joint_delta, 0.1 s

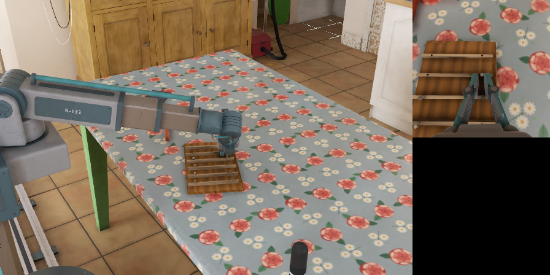R joints 28 79 93 93 39 -82 79, 672 -171 28, 28 56 -78, 91 -41 3, 11. Torso joints 605. Base. Camera -124 -1386 914, 44 75 -50, 86 -52 -2

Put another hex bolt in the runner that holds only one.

R500504500500500497502500
